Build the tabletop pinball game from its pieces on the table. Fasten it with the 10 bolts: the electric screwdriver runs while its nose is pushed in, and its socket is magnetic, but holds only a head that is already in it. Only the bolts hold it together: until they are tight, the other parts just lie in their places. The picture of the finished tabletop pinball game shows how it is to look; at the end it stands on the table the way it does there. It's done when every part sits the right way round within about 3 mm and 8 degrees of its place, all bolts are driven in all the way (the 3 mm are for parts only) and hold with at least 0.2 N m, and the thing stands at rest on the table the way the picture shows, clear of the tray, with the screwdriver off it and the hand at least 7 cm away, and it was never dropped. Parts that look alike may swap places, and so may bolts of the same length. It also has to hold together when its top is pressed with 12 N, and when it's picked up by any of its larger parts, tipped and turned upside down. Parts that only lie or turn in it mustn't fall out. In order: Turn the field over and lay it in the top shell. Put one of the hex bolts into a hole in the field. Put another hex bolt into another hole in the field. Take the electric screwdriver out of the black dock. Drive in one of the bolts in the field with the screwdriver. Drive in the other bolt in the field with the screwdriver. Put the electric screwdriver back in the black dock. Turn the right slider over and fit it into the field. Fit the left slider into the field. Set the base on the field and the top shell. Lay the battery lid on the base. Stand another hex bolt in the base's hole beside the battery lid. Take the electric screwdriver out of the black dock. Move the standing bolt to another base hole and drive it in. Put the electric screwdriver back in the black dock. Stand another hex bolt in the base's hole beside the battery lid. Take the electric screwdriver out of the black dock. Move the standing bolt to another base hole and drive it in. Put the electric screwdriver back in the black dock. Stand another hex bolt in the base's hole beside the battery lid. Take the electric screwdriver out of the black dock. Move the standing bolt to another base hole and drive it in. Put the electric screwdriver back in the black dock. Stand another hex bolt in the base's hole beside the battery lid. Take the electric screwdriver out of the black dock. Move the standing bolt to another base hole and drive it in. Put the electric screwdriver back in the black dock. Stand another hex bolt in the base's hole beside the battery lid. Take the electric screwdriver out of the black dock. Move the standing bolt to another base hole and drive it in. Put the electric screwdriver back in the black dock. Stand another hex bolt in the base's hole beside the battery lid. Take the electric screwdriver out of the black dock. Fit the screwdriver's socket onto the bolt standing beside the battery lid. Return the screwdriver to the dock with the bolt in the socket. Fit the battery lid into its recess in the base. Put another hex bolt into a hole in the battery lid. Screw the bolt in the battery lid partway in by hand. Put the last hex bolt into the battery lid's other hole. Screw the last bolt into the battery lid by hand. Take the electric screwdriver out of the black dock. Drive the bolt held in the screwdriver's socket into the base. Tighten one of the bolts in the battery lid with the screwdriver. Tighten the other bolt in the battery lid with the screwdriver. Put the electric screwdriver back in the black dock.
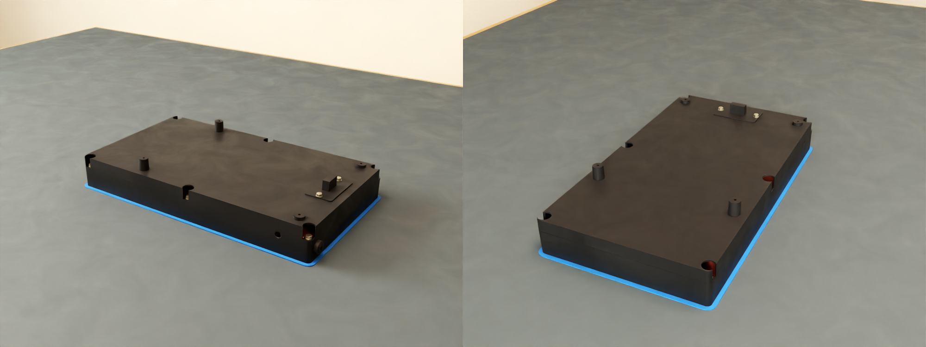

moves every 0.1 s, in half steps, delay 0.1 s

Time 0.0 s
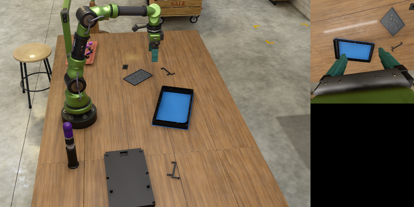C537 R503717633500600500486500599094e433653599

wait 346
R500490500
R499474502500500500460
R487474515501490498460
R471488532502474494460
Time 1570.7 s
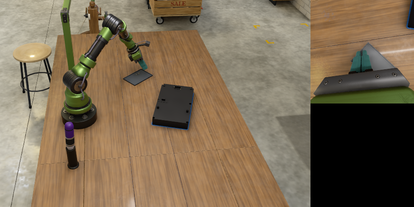C537 R494771693547588508515501401006e456673627

R542460423499554502500
R543474419497556501500
R541484419498558499500
R542490417498558499500
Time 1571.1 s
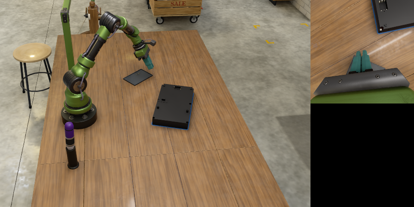C537 R503762677545589489476500403006e454668622

R542494417500556500500
R539496418500556500500
R537500419500556500500
R537504419498556499500
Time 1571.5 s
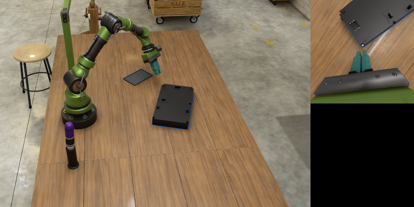C537 R512760659536589471437501423006e456668619

R536506421498554499500
R534504427500552500500
R530506434500548500500
R526508445500542500500
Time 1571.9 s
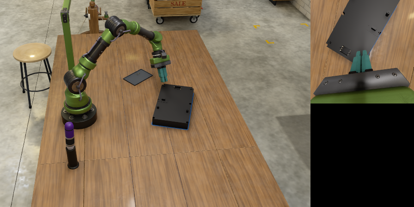C537 R520761641521588458411500455006e461671616

R520516458498530499500
R511524472500520500500
R505524485500510500500
R503520497
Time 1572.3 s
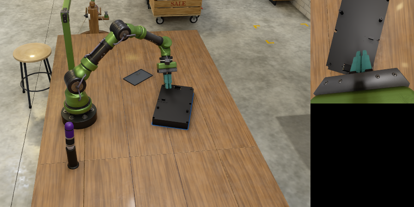C537 R524764632510588454402500478006e466675615

hold
R500502500
R500500500
hold
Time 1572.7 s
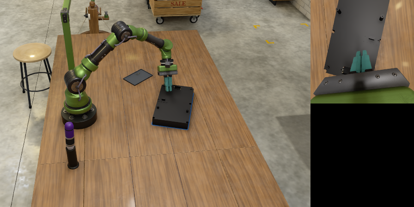C537 R524767631510588454402500479006e467676615

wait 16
R500504500
R500508500
R500512500
R500514500e510508495
